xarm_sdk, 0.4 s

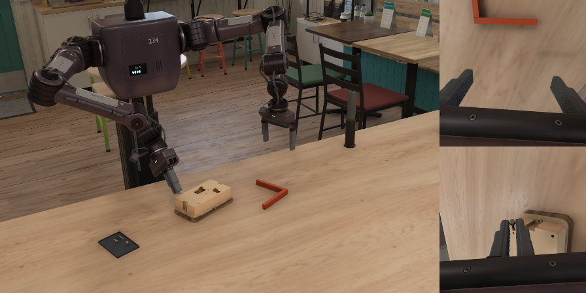R 521 -57 867, 66 14 -74, -70 -25 -67, 8. L 466 353 912, 0 1 -100, -94 -34 0, 109. Base. Camera 1919 -507 1662, -84 36 -41, 42 91 -5
right.set_servo_cartesian([520.9, -57.4, 867.2, -137.6, -3.7, -73.8])
right.set_gripper_position(65)
left.set_servo_cartesian([466.0, 353.4, 912.5, -179.7, 0.4, -70.1])
left.set_gripper_position(841)
base.move(0.0, 0.0, 0.0)

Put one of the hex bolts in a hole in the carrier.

right.set_servo_cartesian([516.0, -1.7, 870.3, -136.1, -24.3, -51.3])
right.set_gripper_position(0)
left.set_servo_cartesian([466.1, 353.6, 912.3, -179.8, 0.5, -70.1])
base.move(-0.1, 0.2, 0.0)
